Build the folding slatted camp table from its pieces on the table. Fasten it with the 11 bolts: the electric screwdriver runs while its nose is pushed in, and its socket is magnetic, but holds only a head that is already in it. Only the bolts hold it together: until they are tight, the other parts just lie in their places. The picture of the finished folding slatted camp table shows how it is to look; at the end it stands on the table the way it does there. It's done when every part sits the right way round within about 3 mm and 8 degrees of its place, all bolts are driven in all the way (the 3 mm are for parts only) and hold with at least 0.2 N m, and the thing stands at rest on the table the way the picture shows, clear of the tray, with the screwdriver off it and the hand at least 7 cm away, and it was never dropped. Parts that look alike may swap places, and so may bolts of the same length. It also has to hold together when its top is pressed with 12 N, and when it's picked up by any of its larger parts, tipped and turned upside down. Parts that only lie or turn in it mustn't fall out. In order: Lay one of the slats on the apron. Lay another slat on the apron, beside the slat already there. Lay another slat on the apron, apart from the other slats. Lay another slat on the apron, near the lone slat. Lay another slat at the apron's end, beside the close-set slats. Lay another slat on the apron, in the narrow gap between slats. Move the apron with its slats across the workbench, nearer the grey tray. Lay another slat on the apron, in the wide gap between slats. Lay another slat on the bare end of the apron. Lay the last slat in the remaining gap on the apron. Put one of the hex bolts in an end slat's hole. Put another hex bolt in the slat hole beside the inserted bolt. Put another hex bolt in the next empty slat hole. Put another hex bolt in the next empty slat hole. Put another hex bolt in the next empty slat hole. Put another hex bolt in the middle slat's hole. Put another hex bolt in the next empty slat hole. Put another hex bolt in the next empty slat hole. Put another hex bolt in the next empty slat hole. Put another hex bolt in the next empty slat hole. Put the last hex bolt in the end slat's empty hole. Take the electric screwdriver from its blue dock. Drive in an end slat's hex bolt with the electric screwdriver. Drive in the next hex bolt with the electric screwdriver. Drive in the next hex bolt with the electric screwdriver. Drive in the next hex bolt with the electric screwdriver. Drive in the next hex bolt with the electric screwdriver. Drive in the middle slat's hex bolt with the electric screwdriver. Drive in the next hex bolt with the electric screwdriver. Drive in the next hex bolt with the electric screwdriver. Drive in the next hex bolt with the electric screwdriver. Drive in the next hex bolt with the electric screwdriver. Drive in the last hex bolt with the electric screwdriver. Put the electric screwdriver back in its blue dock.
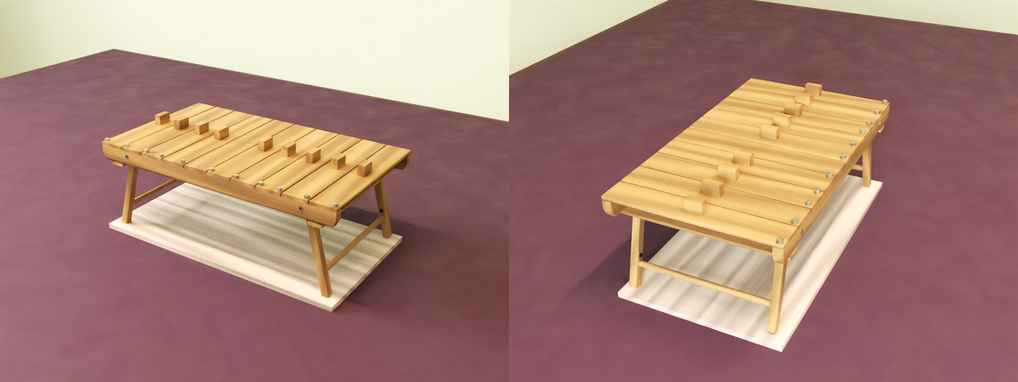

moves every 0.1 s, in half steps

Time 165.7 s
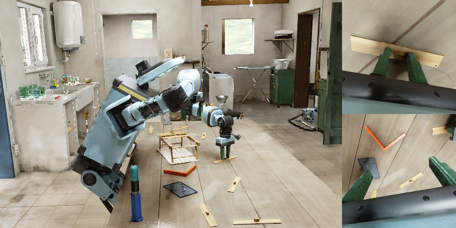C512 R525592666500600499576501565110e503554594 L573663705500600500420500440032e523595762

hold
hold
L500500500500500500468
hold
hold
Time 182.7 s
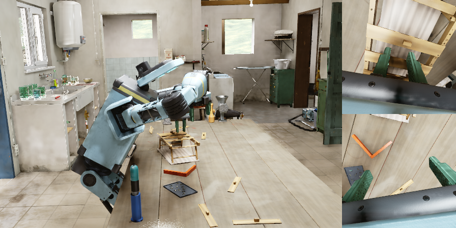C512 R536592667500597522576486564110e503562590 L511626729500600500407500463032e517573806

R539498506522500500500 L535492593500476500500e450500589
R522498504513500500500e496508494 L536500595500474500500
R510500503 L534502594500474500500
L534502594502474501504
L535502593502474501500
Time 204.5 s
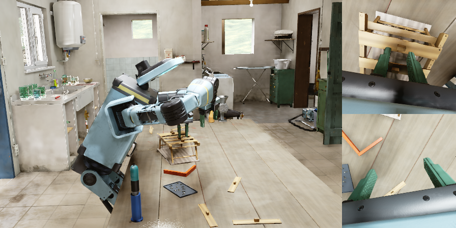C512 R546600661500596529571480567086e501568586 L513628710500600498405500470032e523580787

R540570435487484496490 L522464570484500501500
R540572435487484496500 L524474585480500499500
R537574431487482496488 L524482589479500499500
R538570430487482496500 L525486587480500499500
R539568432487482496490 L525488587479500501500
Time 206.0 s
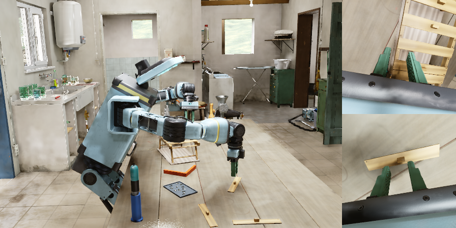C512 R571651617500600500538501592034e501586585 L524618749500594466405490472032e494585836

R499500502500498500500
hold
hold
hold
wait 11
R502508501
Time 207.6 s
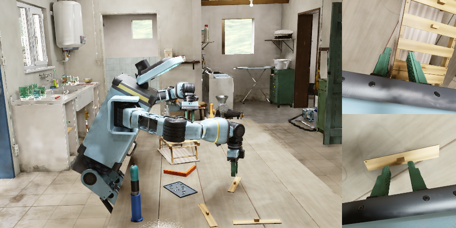C512 R571652617500600500538501593034e501586585 L524618749501594466405490472032e494585836

R504520502500502500503
R503532504
R503536504
R501532503500502500495
R502528501
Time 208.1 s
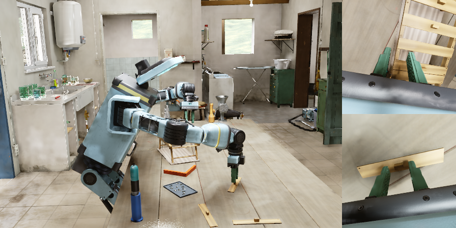C512 R571660618499600500539501592037e503590587 L524618749501594466405490472032e494585836

R502522501
R500518500500500500505
R500512500
hold
hold
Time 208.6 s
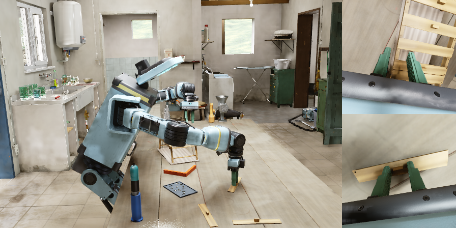C512 R571663618499600500539501592032e503592588 L524618749501594466405490472032e494585836

R500498500500500500468
hold
hold
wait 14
R500498500 L502500501
R500488500 L507500508
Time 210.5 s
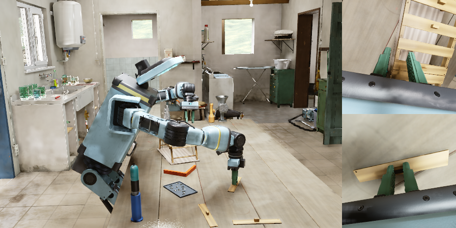C512 R571663618499600500539501592017e503592588 L525618749500594466404490472032e494585836

R502474501 L513500519
R503458499e498476495 L523500535
R501448498 L534502550
R501454498 L545500559
R500470500 L550498562
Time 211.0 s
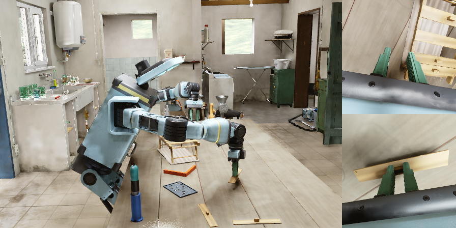C512 R572652618499600500539501592017e503586586 L532618759500594466405490472032e490586839

R500486500 L546500557
L537500551
L526498537
L515498520
L507500508
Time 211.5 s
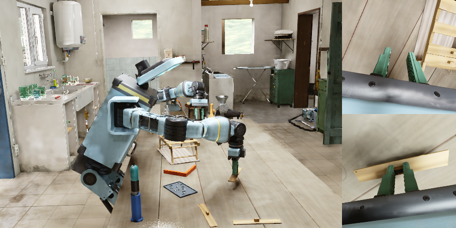C512 R572650618499600500539501592017e502586586 L541618771500594466405490472032e487586841

hold
hold
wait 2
B499502500
B495507500
B490513500
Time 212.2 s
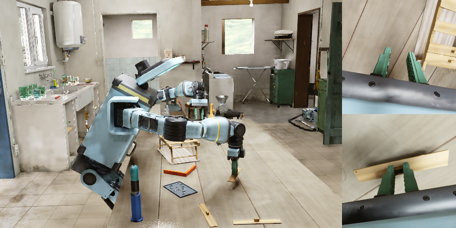C512 R571651619499600500539501592017e502586588 L541618773500594466405490472032e487586842

B486519500
B482524500
B479529501
B477532501
B475533500
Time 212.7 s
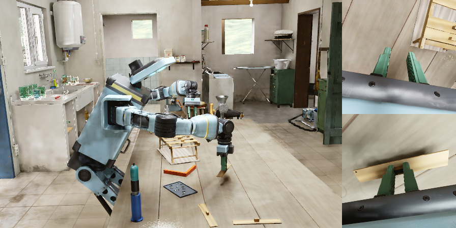C512 R559651635499600500539501592017e491586601 L529618788500594466405490472032e476586856

B475533500
B476533501
B478531501
B480527500
B483523500
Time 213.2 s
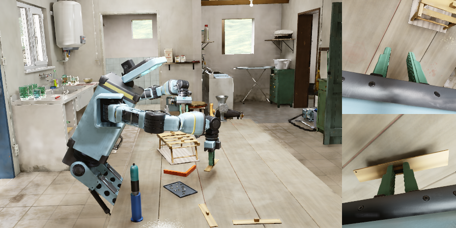C512 R546650652499600499539501592017e478586619 L516618805501594466405490472032e462586873

B487517500
B492511500
B497505500
hold
hold
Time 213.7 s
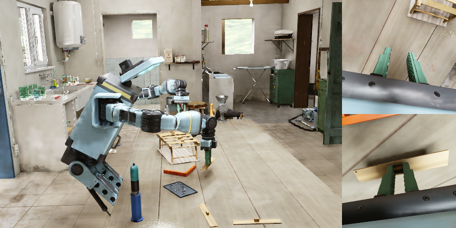C512 R544651656499600500539501592017e474586624 L513618809501594466405490472032e458586879

hold
hold
hold
hold
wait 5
R499494502
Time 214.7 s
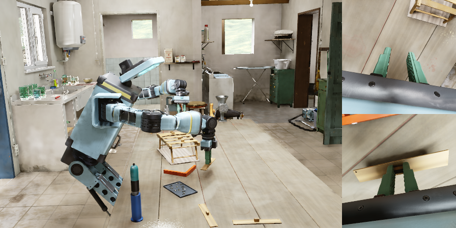C512 R543651656499600500539501592017e474586624 L513618809501594466405490472032e458586879

R496484509500502500500
R493466519500504500500
R489444528500506500500
R484428539500510500500
R476422550500512500500
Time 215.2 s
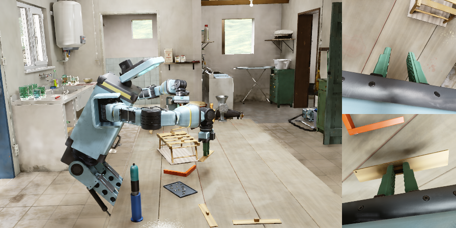C512 R541639662500600500544500590017e474582624 L513618809500594466405490472032e458586879

R470426561499514502500
R464442574501516503500
R461462586502518501500e515478519
R459482589500520500500
R457494590500522500500
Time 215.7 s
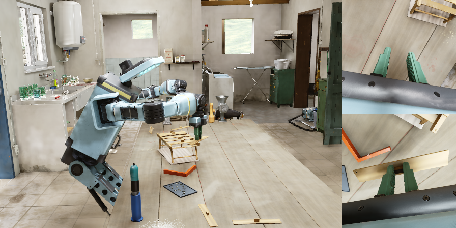C512 R532625683500600499558501582017e478575628 L513618809500594466405490472032e458586879

R455496594502522501500
R454498595502522501500
R454500595500522500500e532490549
R454500595500520500500
R454502595502520501500
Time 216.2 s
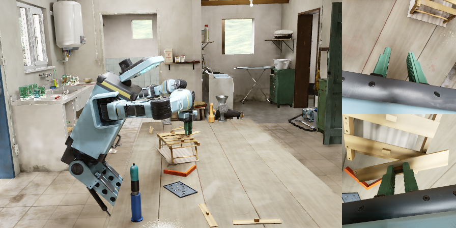C512 R521624707500600499572500569017e486573640 L513618809501594466405490472032e458585879

R455504594501522503500
R457498593500522500500e531486570
R459498594500522500500
R459502594500522500500
R457502593502522501500
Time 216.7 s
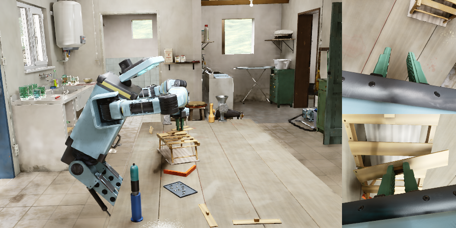C512 R508625735500600499586501551017e495571660 L513618809500594466405490472032e458585879

R455500594503520499500
R454500595501520498500e510488589
R453500593500522500500 Le502504501
R457506584500520500500e502494583
R469518560500514500500
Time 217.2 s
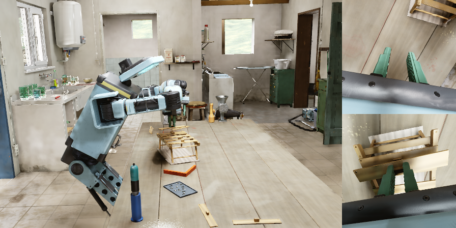C512 R495626761500600499594500533017e498571684 L513619809500594466405490472032e458586879

R485516540503508499500
R492526516
R499520506
R499510502500500500500
hold
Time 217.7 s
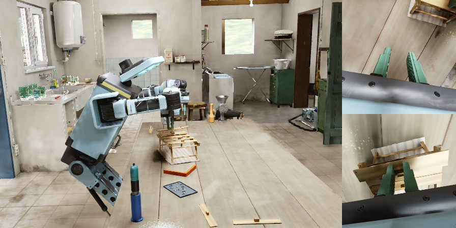C512 R493631766500600500596500530017e498572690 L513618809501594466405490472032e458586879

hold
hold
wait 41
R502508501
R501516503
R498518504499500502500
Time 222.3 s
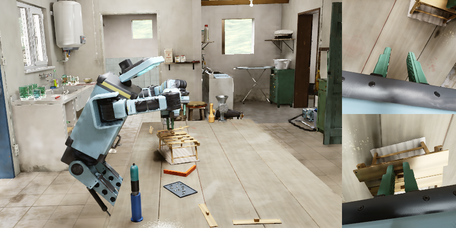C512 R494632766500600500596500530017e498573690 L513618809501594466405490472032e458586879

R498514504
R499510502
R500508500
R500508500
R500506500
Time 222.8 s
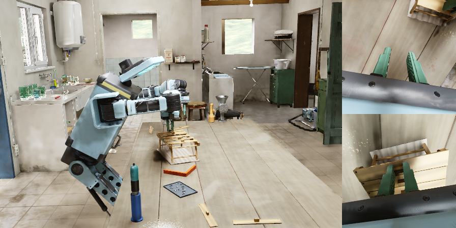C512 R493635767500600500596500530017e498575690 L513618809501594466405490472032e458586879

R500506500
hold
R500506500
hold
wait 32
R502504501502500501515
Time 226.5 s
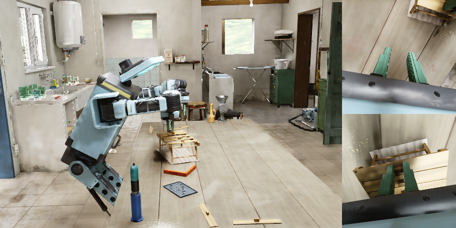C512 R493635767500600500596500530017e498575690 L513618809501594466405490472032e458586879

hold
R500502500
hold
R502500501
hold
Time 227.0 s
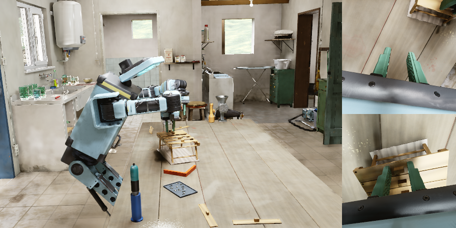C512 R494636767499600500596500529032e498575690 L513618809501594466405490472032e458586879

hold
hold
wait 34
R500494500 L500502509
R500484500 L499506520502498501500
R499464502 L500514542505494503500
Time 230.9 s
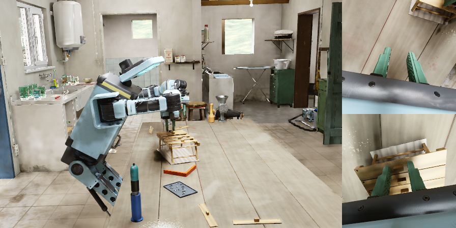C512 R494633767499600500596500530032e498575690 L513619812500594467405490470032e457586879

R499448502 L499522566507492503500
R499444502 L497528585508492502500
R499446502 L497530594510492503500
R500458500 L499528595512490503500
R503470499 L500528593512490503500
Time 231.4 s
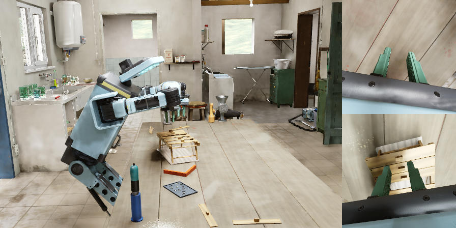C512 R493619767499600501596500530032e497567690 L513626836500597475408491461032e447587885

R503484499 L500530593510490503500
R500494500 L500530596510488503504
L500532598510488503500
L497532598513490502497
L496530600513490502500
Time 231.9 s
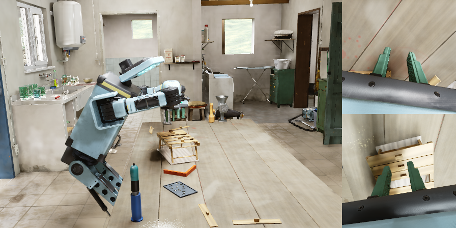C512 R494618767499600501596500530032e497566690 L513635863500599485413493451033e438587888

L497528598511488501500
L499528595511488501500
L499528595511490501500
L500530596511490501500e499496502
Re499494502 L500532596513490502500
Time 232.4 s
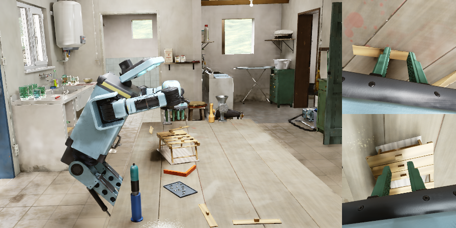C512 R494618767499600500596501529032e497567690 L513644890500600495419497442033e435587889

L500532582511490501500e508506497
L502536565507492499500
L502538541504496500500
L505524518
L501516503
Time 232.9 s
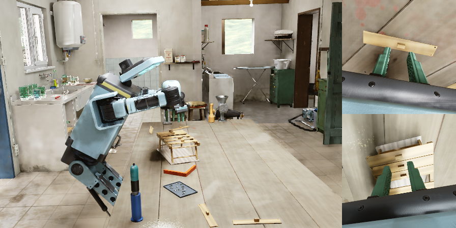C512 R494618767499600500596500530032e497566690 L513652903500600499422499438033e438589888

hold
hold
hold
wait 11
L500504500
L498512499502498501500
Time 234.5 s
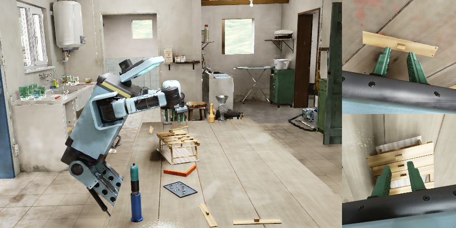C512 R494618767499600500596500530032e497566690 L513653903500600500422500438033e438589888

L495522496502498501503
L495530496500498500500
L496536498500498500497
L496532498
L498524499
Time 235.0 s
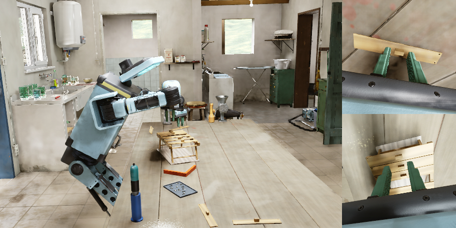C512 R494618767499600500596501530032e497566690 L512661902499600500423500437032e438591888

L498518499
L500516500
hold
hold
L500500500500500500468
